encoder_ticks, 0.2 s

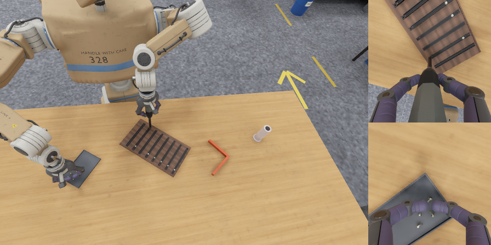R joints 100 30 -118 79 -63 5 -135, 491 -296 775, 12 0 -99, 8 -100 1, 5, tips 0 -11 130, 0 10 131. L joints 129 2 -116 105 -58 30 -68, 346 83 912, -2 1 -100, 17 -99 -1, 23, tips 0 19 145, 0 -20 146. Torso joints 416. Base. Camera 794 -9 1637, -42 27 -86, 35 93 12
3186,2390,711,2949,1335,2108,517,5,0,-11,130,0,10,131,3513,2076,727,3240,1390,2388,1271,23,0,19,145,0,-20,146,416,0,0,2048

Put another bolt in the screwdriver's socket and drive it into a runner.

3186,2391,711,2950,1335,2108,518,5,0,-11,130,0,11,131,3516,2076,729,3239,1389,2391,1271,7,0,-3,136,0,14,128,416,0,0,2048
